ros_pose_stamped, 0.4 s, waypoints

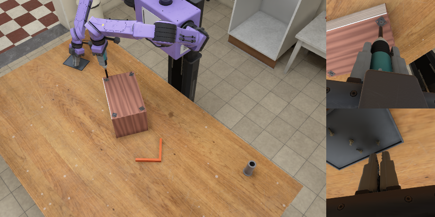R 460 -400 803, 34 3 -94, -7 100 0, 8. L 449 -31 1089, 0 0 -100, -79 -61 0, 31. Base. Camera 929 951 2122, -39 -44 -81, -74 67 0
right_pose: {position: {x: 0.4602, y: -0.4004, z: 0.8025}, orientation: {x: -0.035, y: 0.984, z: 0.008, w: 0.175}}
right_gripper: {position: 0.0075}
left_pose: {position: {x: 0.4493, y: -0.0310, z: 1.0887}, orientation: {x: -0.896, y: 0.443, z: 0.001, w: 0.002}}
left_gripper: {position: 0.0310}
base: {forward: 0.0000, left: 0.0000, turn_left: 0.000}

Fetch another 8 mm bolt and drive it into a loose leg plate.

right_pose: {position: {x: 0.4618, y: -0.4004, z: 0.7964}, orientation: {x: -0.031, y: 0.984, z: 0.007, w: 0.175}}
right_gripper: {position: 0.0088}
left_pose: {position: {x: 0.4479, y: -0.0298, z: 1.0846}, orientation: {x: -0.896, y: 0.443, z: 0.001, w: 0.002}}
left_gripper: {position: 0.0000}
base: {forward: 0.0002, left: 0.0000, turn_left: 0.000}
